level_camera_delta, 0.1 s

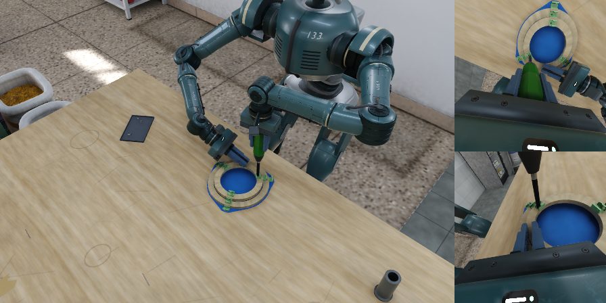R 30 960 887, 77 46 -44, -50 0 -87, 8. L 73 824 831, -1 100 0, -87 -1 49, 33. Base. Camera 1759, -2 72 70, 100 3 0

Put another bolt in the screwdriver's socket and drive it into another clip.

R500505501501500501501 L500496500500500500467
